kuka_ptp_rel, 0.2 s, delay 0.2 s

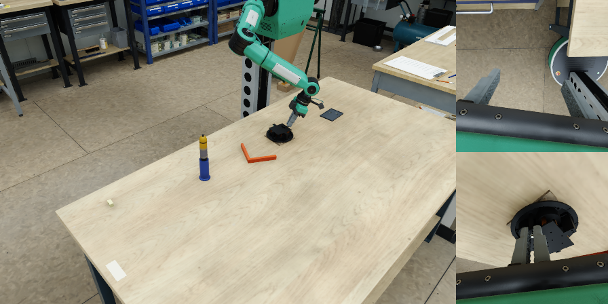R joints 78 58 -109 92 -103 83 -12, 512 -457 65, -24 -28 -93, 77 -63 -1, 6. L joints 60 103 -42 129 -73 100 19, 337 475 407, 0 0 -100, -19 -98 0, 92. Torso joints 695. Base. Camera 1376 -1686 960, -59 56 -59, 69 73 0

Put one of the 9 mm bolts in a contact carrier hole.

R: PTP_REL {A1 -0.15, A2 -0.09, A3 -0.01, A4 -0.17, A5 -0.04, A6 -0.14, A7 -0.03}
R: GRIP(0.1)
